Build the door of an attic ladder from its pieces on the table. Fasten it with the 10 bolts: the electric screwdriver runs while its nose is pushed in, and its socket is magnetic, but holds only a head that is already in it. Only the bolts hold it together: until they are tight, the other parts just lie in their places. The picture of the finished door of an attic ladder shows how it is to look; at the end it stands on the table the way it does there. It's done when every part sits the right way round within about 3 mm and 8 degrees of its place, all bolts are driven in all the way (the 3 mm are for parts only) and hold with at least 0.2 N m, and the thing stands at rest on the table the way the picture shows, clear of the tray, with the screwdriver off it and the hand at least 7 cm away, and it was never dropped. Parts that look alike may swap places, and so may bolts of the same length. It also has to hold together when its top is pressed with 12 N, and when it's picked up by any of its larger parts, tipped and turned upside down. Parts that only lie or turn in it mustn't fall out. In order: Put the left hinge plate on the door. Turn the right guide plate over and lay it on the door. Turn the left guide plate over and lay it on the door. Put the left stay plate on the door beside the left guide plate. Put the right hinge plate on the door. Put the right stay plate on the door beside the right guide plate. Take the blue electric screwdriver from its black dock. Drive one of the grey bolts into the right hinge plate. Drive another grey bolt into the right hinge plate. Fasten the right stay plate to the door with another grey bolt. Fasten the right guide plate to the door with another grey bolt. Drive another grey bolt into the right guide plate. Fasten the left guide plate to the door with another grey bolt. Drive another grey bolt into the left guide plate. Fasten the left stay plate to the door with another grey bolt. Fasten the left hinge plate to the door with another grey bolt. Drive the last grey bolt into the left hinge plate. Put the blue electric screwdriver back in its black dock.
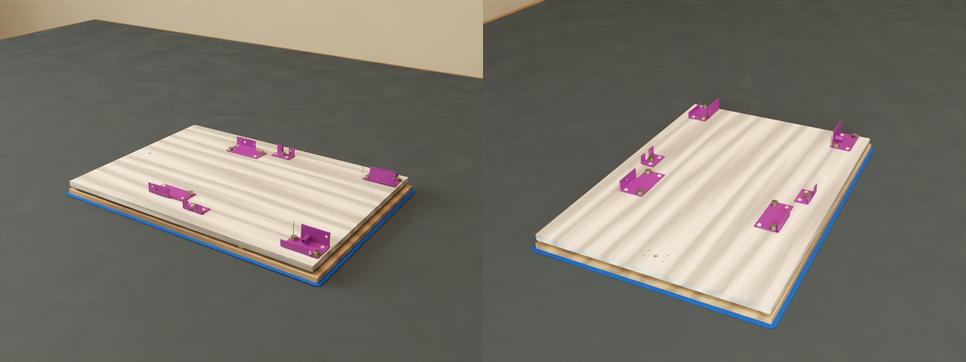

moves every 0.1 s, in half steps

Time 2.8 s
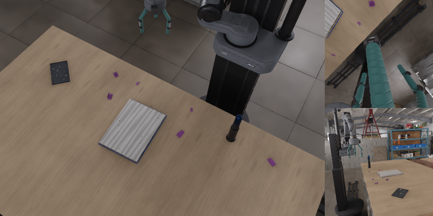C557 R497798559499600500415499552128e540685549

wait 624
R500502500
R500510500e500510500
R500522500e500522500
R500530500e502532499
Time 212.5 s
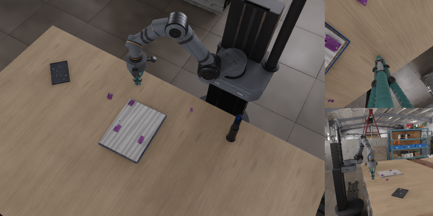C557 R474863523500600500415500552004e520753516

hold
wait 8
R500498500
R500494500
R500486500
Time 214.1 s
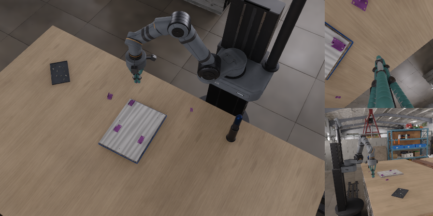C557 R474858522500600500418499557004e522751515

R492484473500538500500
R488488467500548500500
R485490464500554500500
R487490462500556500500
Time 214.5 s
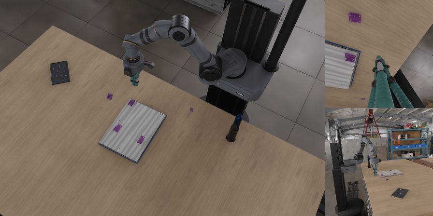C557 R471854514500600501446500584004e522752510

R487490462500556500500
R487490462498556501500
R487490462498556501500
R487488462500556500500
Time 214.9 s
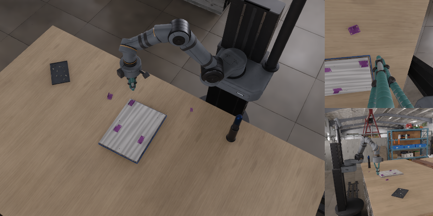C557 R468852506500600500487500599004e522753506

R487488462500556500500
R487490462500556503500
R487490462500556503500
R488490461500556500500
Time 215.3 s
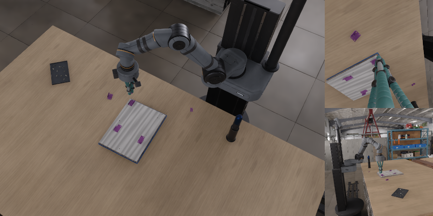C557 R466850499499600500524500597004e521755501

R487492460500556500500
R487496462500556500500
R487500462498556501500
R487502462498556501500
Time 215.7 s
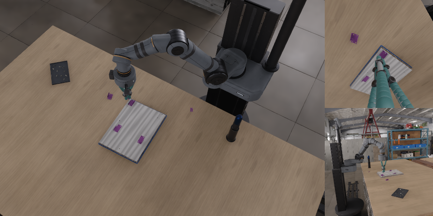C557 R462849489500600500567500575004e519758496

R487504462500556500500
R486504461500556500500
R487506462498556501500
R487506462498556501500
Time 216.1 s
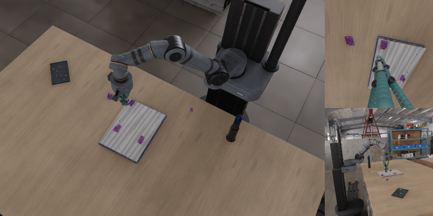C557 R460850481500600500592500540004e516762491

R485504464500556500500e489530476
R484504462501556502500
R486506461501556502500
R487504462498556501500
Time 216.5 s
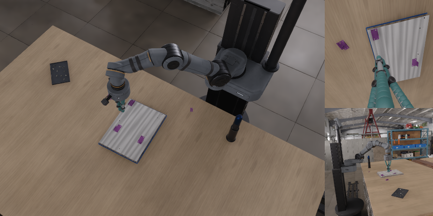C557 R457851473500600500600500503004e514769486

R485504464498556501500
R486508465498552501500
R489514468500548500500
R491518474500536500500
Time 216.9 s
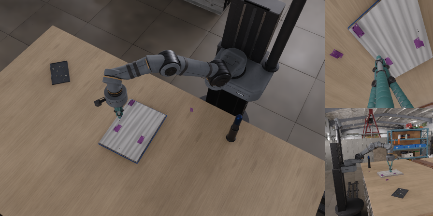C557 R454853465500600500592499461004e511775482

R492524483498524501500
R497522492498512501500
R499518498
R502512499500500500500
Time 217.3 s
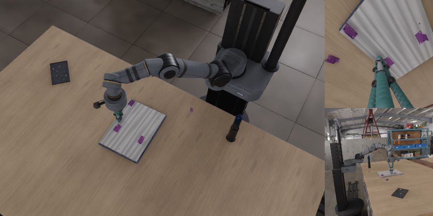C557 R453858464500600499589499453004e510778480

hold
hold
R498500501
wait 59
R500502500501502502500
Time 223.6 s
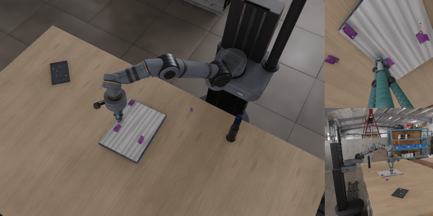C557 R453858464500600499589500454004e510778480

R500504500
R500506500501500502500
R500506500
R500504500
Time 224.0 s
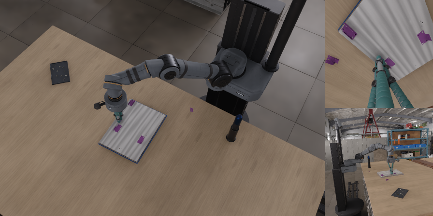C557 R453859464499600500588501453004e510778480

R500504500
hold
R500504500
hold
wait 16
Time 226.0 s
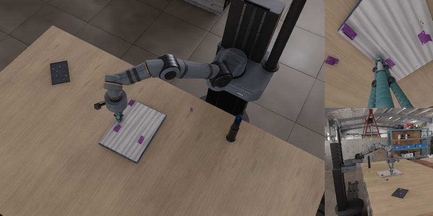C557 R453860464499600500588501453003e510778480

hold
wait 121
R499502498500500500507
hold
hold
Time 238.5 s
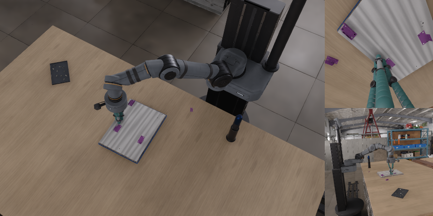C557 R453860464499600500588501453012e510779480

hold
R501498502
R500492500
R500482500
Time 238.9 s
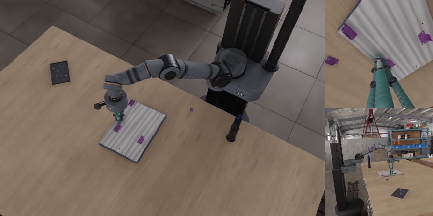C557 R453859464499600500588501453013e510778480

R500472500
R500468500
R500472500
R500480500
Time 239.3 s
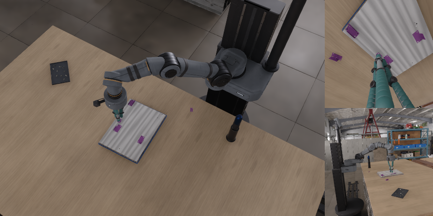C557 R453853464499600500588501453013e511776480

hold
R500498500
hold
hold
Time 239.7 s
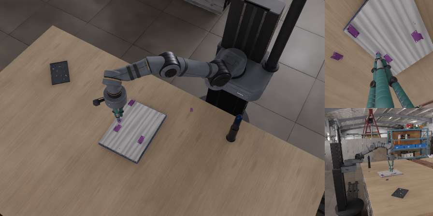C557 R453852464499600500588501453013e510775481

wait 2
B500499500
B500493500
B500482500
B500470500
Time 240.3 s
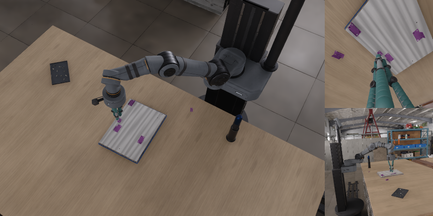C557 R451851465499600500588501453013e508775482

B500460500
B500451500
R500500500500500500500 B500444500
B500439500
